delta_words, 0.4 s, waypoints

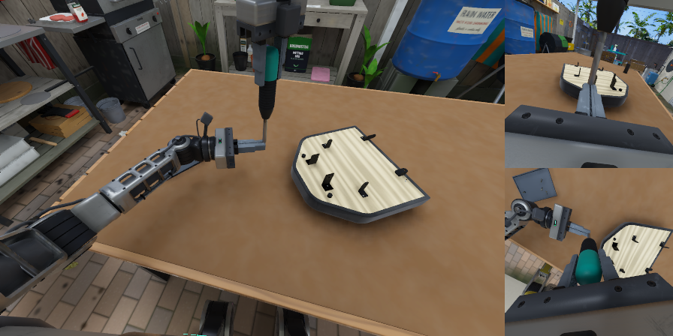R 31 178 390, 0 100 0, 77 0 64, 35. L 23 366 387, 99 1 11, 11 0 -99, 1. Base. Head 4 50. Camera 486, 0 77 64, 100 0 0

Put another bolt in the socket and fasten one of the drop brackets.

R down 3 tipaway 0 close 10 L down 3 tipright 1 close 1 B500500500 E499500
